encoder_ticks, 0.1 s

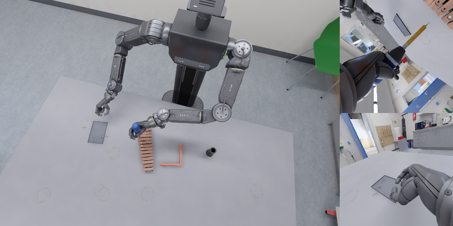R joints -27 49 2 101 -21 -25 139, 453 -456 82, 73 32 -61, 44 -89 6, 3, tips 15 28 91, 15 51 92, 5 37 62, -8 34 56, -18 33 50. L joints 62 5 -95 81 -18 -32 -7, 564 -194 208, 97 -19 -14, 21 95 21, 0, tips 14 -48 101, 17 -59 104, 4 -34 103, -10 -49 102, -23 -48 91. Torso joints 780. Base. Camera 770 12 1137, -40 -6 -92, -26 96 5
1737,2605,2068,3198,1811,1761,3633,3,15,28,91,15,51,92,5,37,62,-8,34,56,-18,33,50,2754,2100,968,2975,1845,1683,1966,0,14,-48,101,17,-59,104,4,-34,103,-10,-49,102,-23,-48,91,780,0,0,2048

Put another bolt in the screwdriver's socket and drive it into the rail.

1726,2758,1995,3219,1950,1798,3619,3,15,28,91,15,51,92,5,37,62,-8,34,56,-18,33,50,2712,2094,973,2925,1771,1727,1997,0,13,-59,94,18,-56,104,5,-29,101,-10,-49,102,-23,-47,91,779,0,0,2048
